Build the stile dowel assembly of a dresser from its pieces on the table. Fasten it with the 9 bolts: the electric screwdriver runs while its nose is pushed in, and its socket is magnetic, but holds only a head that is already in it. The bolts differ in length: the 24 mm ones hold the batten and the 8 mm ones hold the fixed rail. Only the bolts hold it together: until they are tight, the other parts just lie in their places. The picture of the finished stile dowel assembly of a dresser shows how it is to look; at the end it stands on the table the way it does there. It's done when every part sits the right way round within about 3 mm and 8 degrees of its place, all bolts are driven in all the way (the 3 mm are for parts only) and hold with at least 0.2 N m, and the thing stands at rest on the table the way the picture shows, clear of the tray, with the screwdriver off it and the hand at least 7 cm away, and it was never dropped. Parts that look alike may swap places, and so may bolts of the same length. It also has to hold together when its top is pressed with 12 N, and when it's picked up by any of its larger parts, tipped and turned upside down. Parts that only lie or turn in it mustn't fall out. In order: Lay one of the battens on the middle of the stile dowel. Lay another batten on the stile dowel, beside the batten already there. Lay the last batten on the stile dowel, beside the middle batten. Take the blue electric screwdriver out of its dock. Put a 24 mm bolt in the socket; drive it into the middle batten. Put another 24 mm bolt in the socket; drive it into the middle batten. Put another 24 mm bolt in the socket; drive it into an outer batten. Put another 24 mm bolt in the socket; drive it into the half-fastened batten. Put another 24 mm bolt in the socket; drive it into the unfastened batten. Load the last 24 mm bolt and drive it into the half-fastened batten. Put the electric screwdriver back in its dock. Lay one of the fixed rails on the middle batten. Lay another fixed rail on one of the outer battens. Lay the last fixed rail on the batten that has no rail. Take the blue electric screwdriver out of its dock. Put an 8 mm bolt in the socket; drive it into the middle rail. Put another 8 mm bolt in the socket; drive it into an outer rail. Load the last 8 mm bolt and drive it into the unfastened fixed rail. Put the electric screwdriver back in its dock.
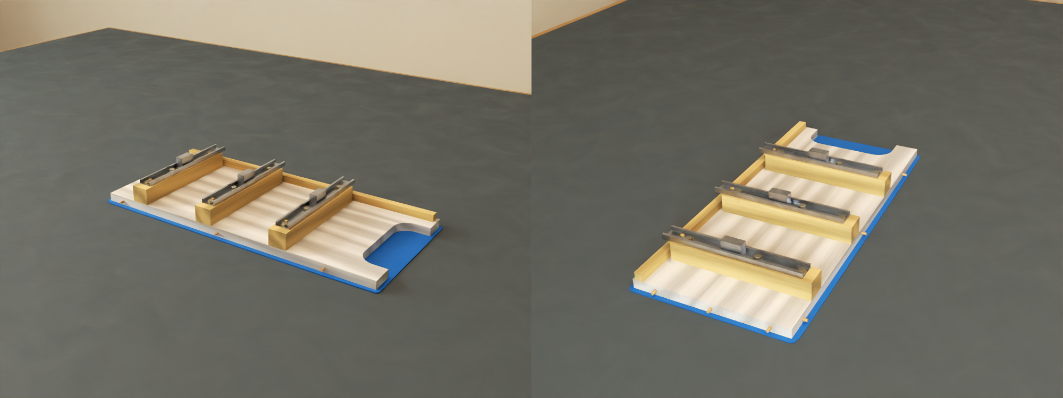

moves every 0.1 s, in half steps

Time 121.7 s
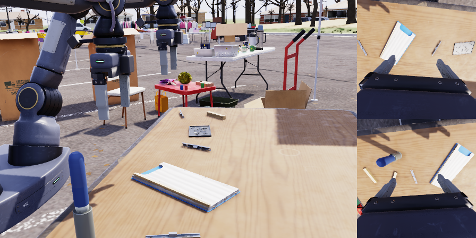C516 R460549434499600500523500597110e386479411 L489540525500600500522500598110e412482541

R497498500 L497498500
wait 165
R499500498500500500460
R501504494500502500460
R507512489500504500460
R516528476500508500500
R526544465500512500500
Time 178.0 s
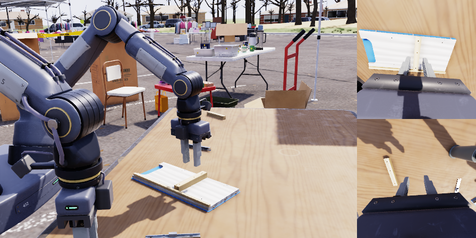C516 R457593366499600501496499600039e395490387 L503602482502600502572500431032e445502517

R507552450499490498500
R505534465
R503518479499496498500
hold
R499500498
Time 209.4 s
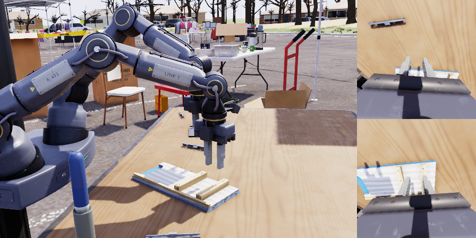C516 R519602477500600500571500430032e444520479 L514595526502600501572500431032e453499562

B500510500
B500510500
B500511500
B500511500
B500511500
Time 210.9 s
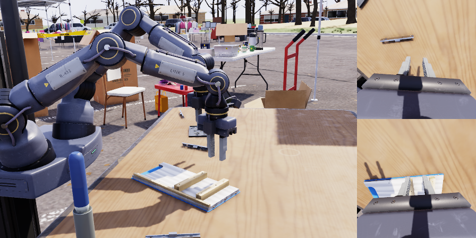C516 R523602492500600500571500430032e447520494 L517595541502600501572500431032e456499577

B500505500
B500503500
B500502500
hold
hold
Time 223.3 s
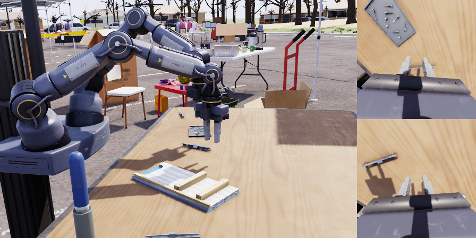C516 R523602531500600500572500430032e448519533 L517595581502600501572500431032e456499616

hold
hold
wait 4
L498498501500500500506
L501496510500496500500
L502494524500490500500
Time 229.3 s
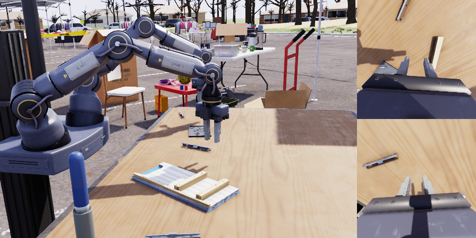C516 R523602532500600500572500430032e448520533 L525600661500600500582500557038e457506643

L513502500
L527508504
L542514509
L554524512500498500500
L559532511
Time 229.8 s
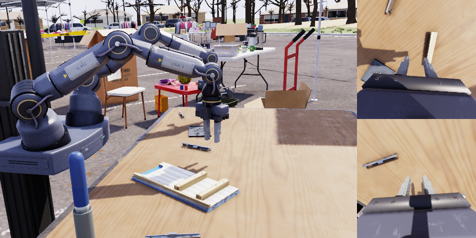C516 R523602532500600500572500430032e448520533 L534604663499600500582501557038e464515644

L553538508
L545542507
L532540507
L519536505
L508530504
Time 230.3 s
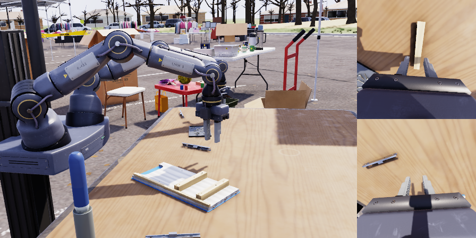C516 R523602532500600500572500430032e448519533 L545614665499600500582501558038e472533644

L502526499
L497516500
L497508500
hold
hold
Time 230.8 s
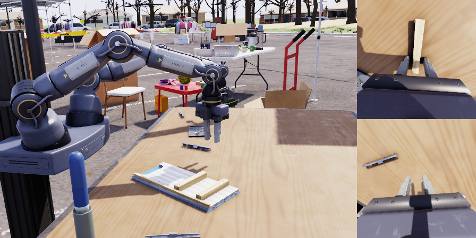C516 R523602532500600500572500430032e448519533 L545619666499600500582500557038e473536644

hold
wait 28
L497498500500500500462
hold
hold
hold
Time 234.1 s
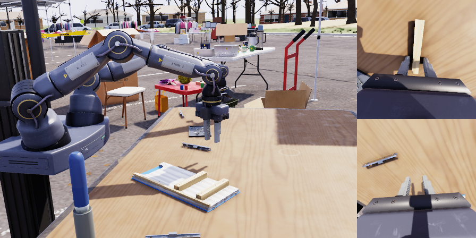C516 R523602532500600500572500430032e448519533 L545619666499600500582501557028e473536644

hold
hold
L497498497
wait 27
R497498500500500500506
R490494503506502501500 L499492498
R482488510515504503500 L499486498
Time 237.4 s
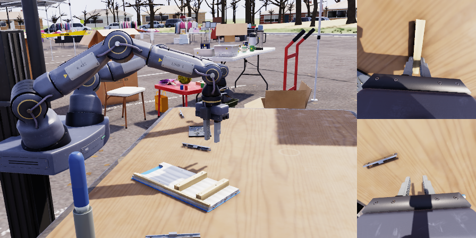C516 R523602532500600501571501430033e447519533 L545619665499600500582501557016e473536644

R467474520529510507500 L497474497
R450462531543516511500 L494462492500498500500
R435450541555520516500 L485454479499492498500
R426442546564520520500 L476452465497486497500
R425438547566520523500 L467456444496480495500
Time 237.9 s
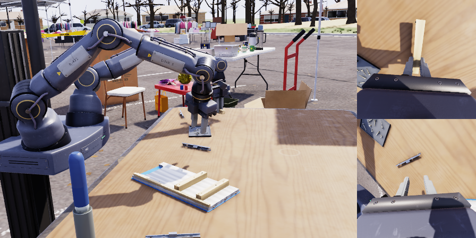C516 R510592541492591540559537428038e442508520 L543610662501600499579500562016e470526643

R425434547566520526500 L458460428493476495500e467416467
R423430546567518530500 L452460415492472496500
R424428543567516530500 L449460415492470496500
R428432542563514531500 L447462414492468496500
R434440542556510529500 L445464413492468496500
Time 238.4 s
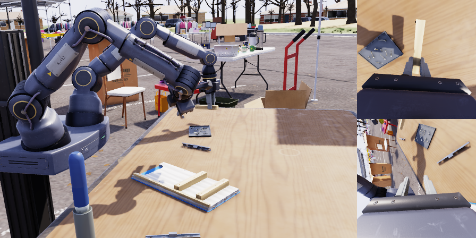C516 R493577552484556581537580452038e434502504 L533601644505600494563501577016e459505635

R450458539541506521500 L447466414490470498500
R463476536528504515500 L445464413489470496500
R479492528515502508500 L447464414490470498500
R488500517 L448464413489470499500
R495500509 L448464410489470499500
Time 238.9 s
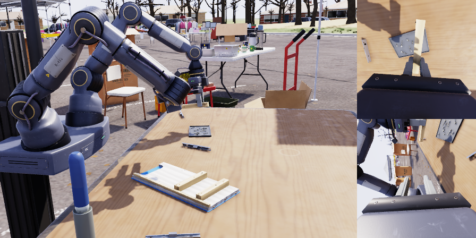C516 R483570561482530594522594474038e433502501 L518592619511599487537508593016e445491628

R495500504 L449464415489470499500
L448464413489470499500
L448462410489470499500
L450460412489470499500
L450458412487472500500
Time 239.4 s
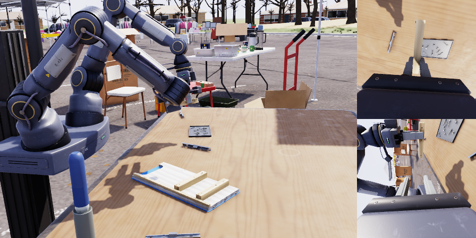C516 R483570561482530594522594474038e433502501 L505582597517597482511517598016e432482624

L448460410486470502500
L448464413487472500500
L452466420488474502500
L456470432488476502500
L472478453490482501500
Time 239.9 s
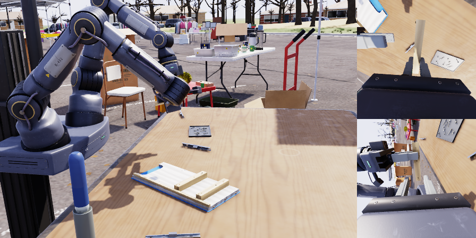C516 R483570561482530594522594474038e433502501 L493573576522595476487527595016e421478622

L483486470494490499500
L490492485
hold
hold
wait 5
L500500500500498500500
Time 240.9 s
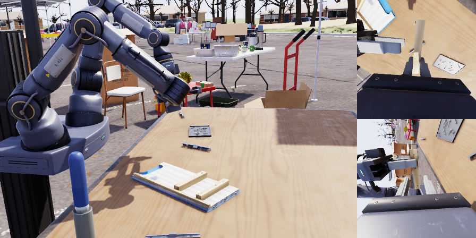C516 R483570561482530594522594474038e433502501 L491572571523594475483529594016e419477621

hold
L497498500
hold
hold
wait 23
R498500501
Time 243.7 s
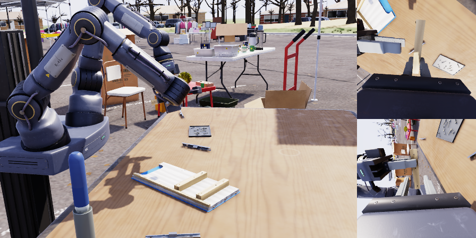C516 R483570561482530594522594474038e433502501 L491572571523594475482529594016e419477621

R499500506
R500502513
R498504523
R497506528
R496506529
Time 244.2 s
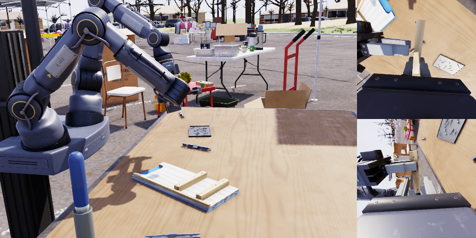C516 R483571566482530594522594474038e434502502 L491572571523594475482529594016e419477621

R495506528
R494506524
R494504518
R495502512
R496500508
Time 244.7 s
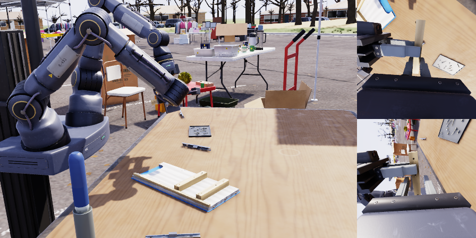C516 R482573571482530594522594474038e435502504 L491572571523594475482529594016e419477621

hold
hold
R499498498500500500462
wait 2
R498500501
hold
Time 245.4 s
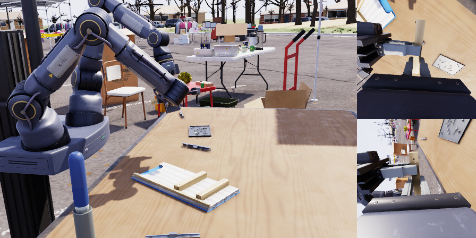C516 R482572571482530594522594474018e435502505 L491572571523594475482529594016e419477621

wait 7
L497498500500500500521
hold
hold
hold
hold
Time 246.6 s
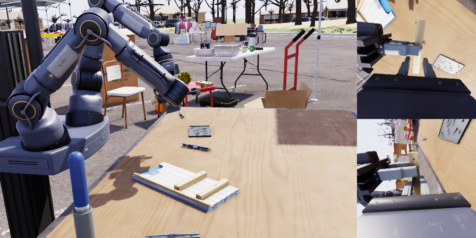C516 R483573571482530594522594474018e435503505 L491572571523594475482529594037e419477621

hold
hold
L498496501
L497492503
L492480506
L489468509
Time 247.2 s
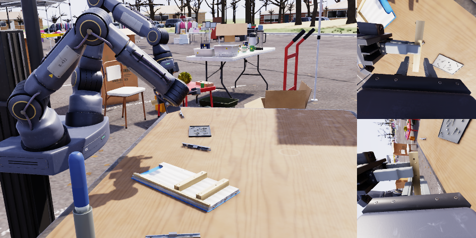C516 R483573571482530594522594474018e435503505 L490569572523594475482529594037e418477622

R498500494497500497500 L487468516501500502500
R500506484493500495500 L483480527506500508500
R502516465484498490500 L481506539514500514500
R501526442473496486500 L480534551521498519500
R503534422463494481500 L478554558525496524500e525504461
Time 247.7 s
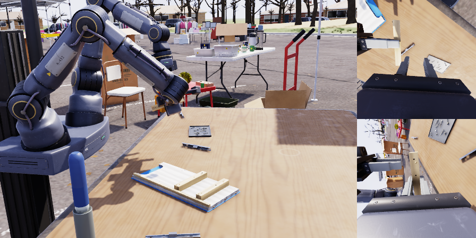C516 R483576564483541590528589464018e433501504 L487569580515598483480519596037e417477624

R505540410458492478500 L475558557526496525500
R508544400454490476500 L479548546522498520500
R505544397452488477500 L486534533515500511500
R502544397452486480500 L491518518508500506500
R501544398452486480500e491488520
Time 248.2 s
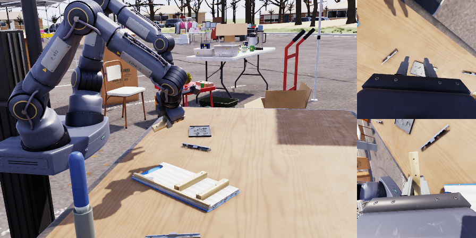C516 R484587539487575565548562438018e429496505 L483580591500600500476500597037e422478617

R501544398451486481500
R500544393451484481500
R502542394450484484500
R504540392450484484500
R505540400453484487500
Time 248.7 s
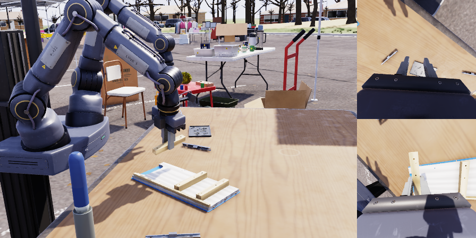C516 R485599511494596526564523427018e428494510 L483580590500600500476500597037e422478617

R505542410457486489500
R505542434467488491500
R501540455476492494500
R499530474487496497500
R499520490
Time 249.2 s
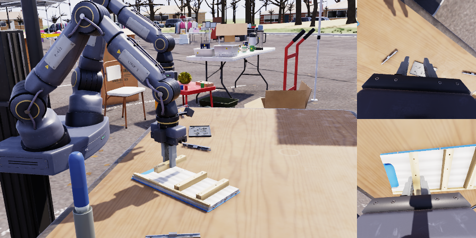C516 R486609495499600500572500430018e432497515 L483580590500600500476500597037e422478617

R499510498
R498504501
hold
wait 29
R497502500
R497508500500500497500
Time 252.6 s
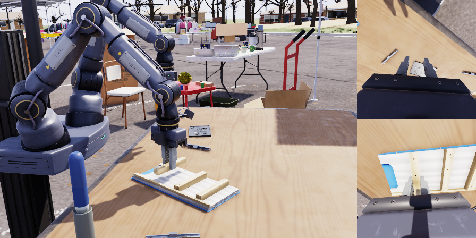C516 R486610495499600500572500430018e433498515 L483580590500600500476500597037e422478617

R499516498
R500520500502500496500
R500518500
R498514501
R500510500
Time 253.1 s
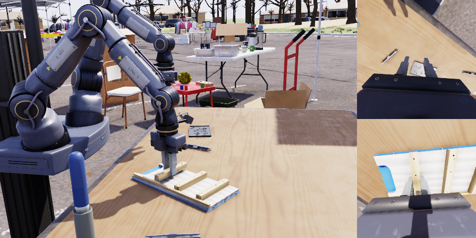C516 R487615495502600501572499430018e434500513 L483580590500600500476500597037e422478617

R498510501
R497506500
R496506501
hold
hold
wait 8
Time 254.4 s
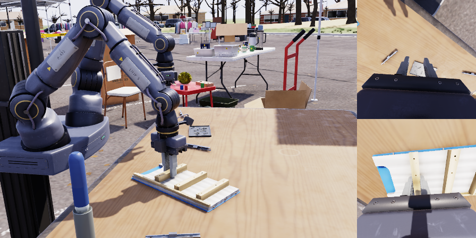C516 R487616495501600500572499431018e435500514 L483580591500600500476500597037e423478617

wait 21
R497504500
R498502501
R498500501
R499498498
R497498497502502499500
R497500497
R496502498
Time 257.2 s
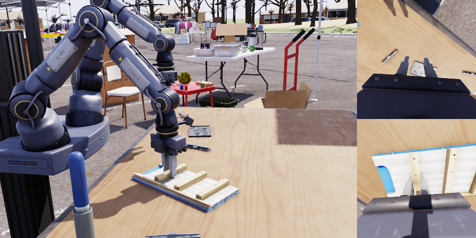C516 R486616495501600501571499430018e435500513 L483580590500600500476500597037e422478617

R496504501
L498500501
hold
hold
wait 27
R498500501502500499515
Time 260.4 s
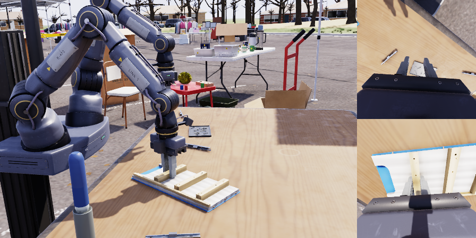C516 R486617495501600500571499430018e435500513 L483580591500600500476500597037e423478617

hold
hold
hold
hold
hold
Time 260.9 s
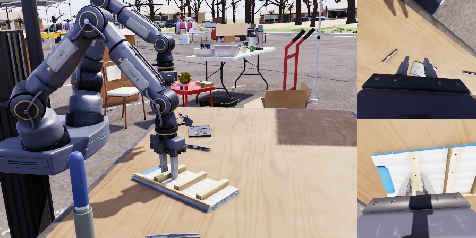C516 R486617495502600501571499430033e435500513 L483580591500600500476500597037e423478617

hold
R497494500
R497486500
R497470500
R499456498
R499448498
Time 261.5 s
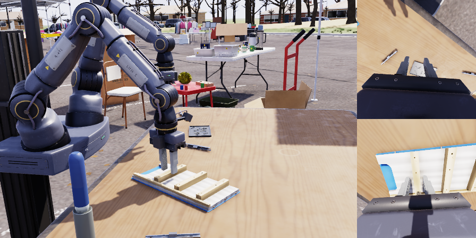C516 R486611495502600501571499430033e432498513 L483580591500600500476500597037e423478617

R499448498
R498458501
R498472501
R501486502
R500494500
